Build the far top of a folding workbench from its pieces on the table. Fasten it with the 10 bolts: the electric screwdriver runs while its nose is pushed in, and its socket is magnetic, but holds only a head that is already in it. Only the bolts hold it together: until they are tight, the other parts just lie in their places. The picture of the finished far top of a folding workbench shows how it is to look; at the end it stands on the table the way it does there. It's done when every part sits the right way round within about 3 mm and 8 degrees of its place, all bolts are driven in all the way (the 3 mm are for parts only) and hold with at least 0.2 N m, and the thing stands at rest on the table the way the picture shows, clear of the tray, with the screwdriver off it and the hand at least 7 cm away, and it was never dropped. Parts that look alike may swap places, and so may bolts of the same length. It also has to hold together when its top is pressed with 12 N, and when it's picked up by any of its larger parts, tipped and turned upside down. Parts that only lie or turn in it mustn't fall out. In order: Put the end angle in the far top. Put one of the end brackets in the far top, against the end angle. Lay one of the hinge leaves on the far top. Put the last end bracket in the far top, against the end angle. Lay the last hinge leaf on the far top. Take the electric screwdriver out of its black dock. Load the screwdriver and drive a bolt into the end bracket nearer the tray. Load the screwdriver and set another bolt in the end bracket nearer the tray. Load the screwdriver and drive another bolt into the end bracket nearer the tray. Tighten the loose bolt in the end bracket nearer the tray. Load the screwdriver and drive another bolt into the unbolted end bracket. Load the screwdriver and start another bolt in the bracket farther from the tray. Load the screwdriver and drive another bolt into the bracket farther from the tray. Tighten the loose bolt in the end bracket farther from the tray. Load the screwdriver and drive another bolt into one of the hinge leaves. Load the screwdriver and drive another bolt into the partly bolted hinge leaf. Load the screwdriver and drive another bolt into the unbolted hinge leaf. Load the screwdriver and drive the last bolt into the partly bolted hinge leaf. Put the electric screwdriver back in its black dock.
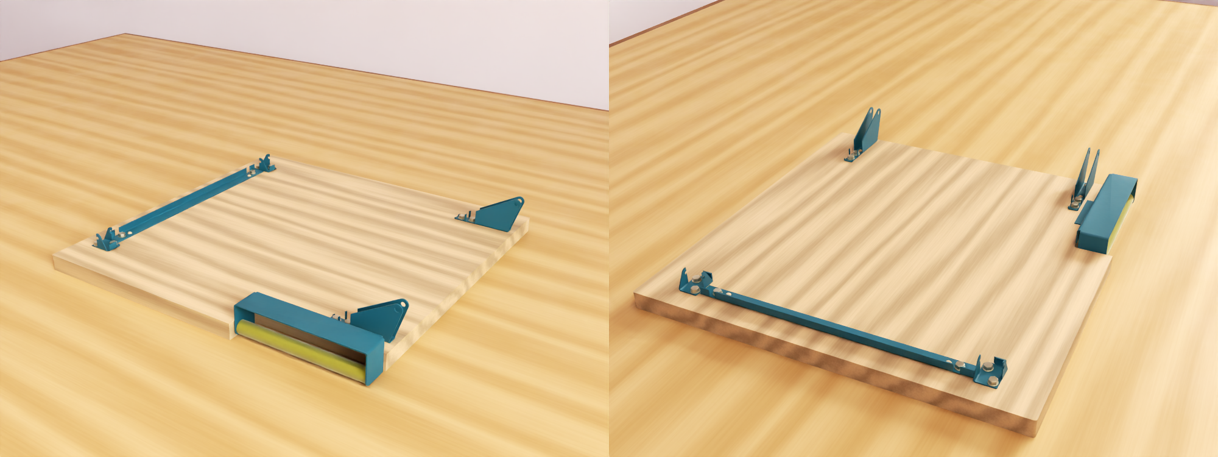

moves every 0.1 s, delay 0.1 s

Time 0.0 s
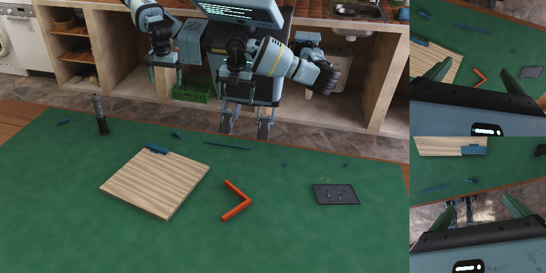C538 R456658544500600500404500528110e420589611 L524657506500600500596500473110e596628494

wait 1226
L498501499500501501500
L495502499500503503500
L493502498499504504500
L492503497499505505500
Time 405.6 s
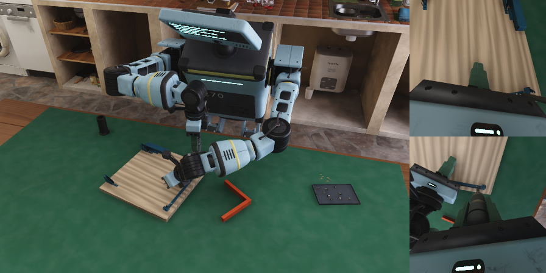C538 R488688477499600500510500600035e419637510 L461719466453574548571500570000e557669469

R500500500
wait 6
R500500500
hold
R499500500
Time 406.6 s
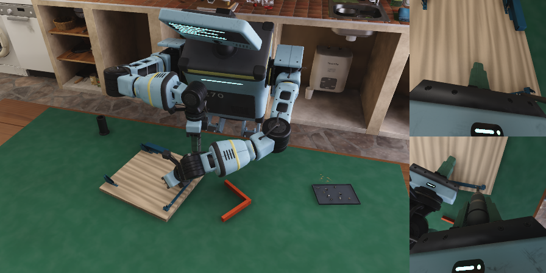C538 R488688478499600500510500600035e419637510 L461719466453574548571500570000e557669469

hold
R499500500
hold
R500500499
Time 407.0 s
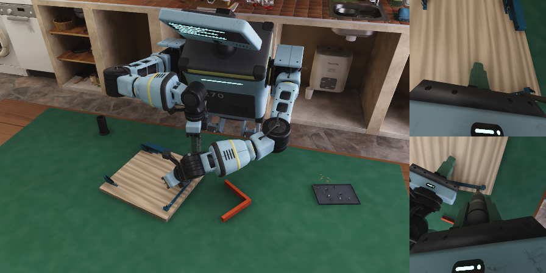C538 R488688478500600500510500600035e418638510 L461719466453574548571500570000e557669469

hold
R501500500
hold
R500500501
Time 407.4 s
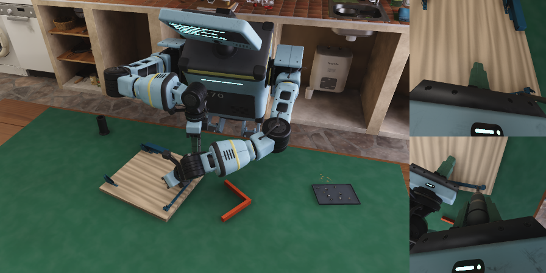C538 R488689478499600500510500600035e419638510 L461719466453574548571500570000e557669469

hold
R499501500
hold
hold
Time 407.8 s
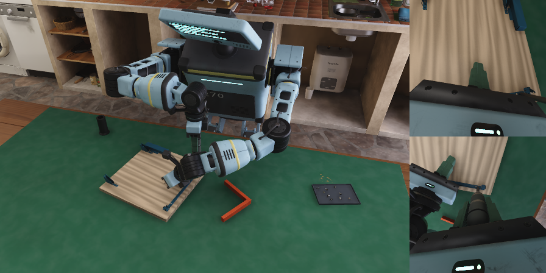C538 R488689478500600500510500600035e418638510 L461719466453574548571500570000e557669469

R500500500
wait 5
Re501527496
hold
hold
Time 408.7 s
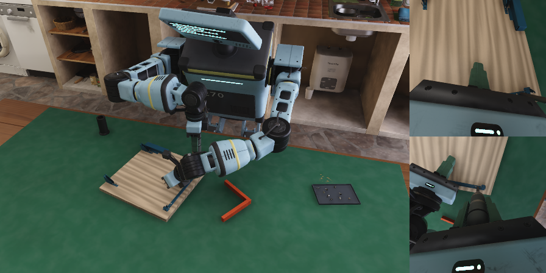C538 R488689478499600500510500600035e419643509 L461719466453574548571500570000e557669469

R499501499
R499502499
R499503500
R500503500
